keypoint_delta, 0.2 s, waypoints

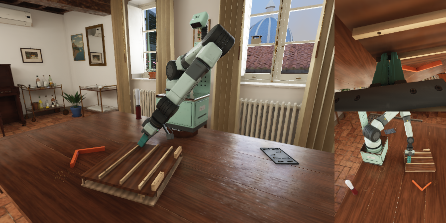R -120 344 774, -54 81 21, -36 0 -93, 6. Camera 406, 0 24 97, 100 1 0

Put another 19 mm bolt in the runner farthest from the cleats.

R500500499502500503499500495
